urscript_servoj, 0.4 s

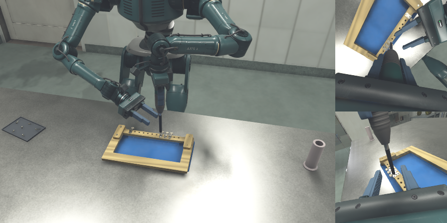R joints 41 23 -78 87 -87 7 -49, 457 114 80, 34 90 -26, 94 -35 1, 44. L joints 73 36 -72 98 78 -100 -8, 474 156 191, -1 0 -100, -91 -40 0, 35. Torso joints 408. Base. Camera 1361 393 832, -77 -18 -61, -23 97 0
servoj([0.7118, 0.3949, -1.3631, 1.5226, -1.5145, 0.1235, -0.8629]) # right
rq_move(152) # right
servoj([1.2766, 0.6322, -1.2544, 1.7062, 1.3528, -1.7392, -0.1369]) # left
rq_move(173) # left
set_torso([0.408])
set_base([0.000, 0.000, 0.0000])

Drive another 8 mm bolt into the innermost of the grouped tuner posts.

servoj([0.7123, 0.3955, -1.3646, 1.5237, -1.5166, 0.1222, -0.8603]) # right
servoj([1.2713, 0.6325, -1.2561, 1.7127, 1.3490, -1.7361, -0.1316]) # left
rq_move(253) # left
set_base([0.000, 0.000, 0.0001])
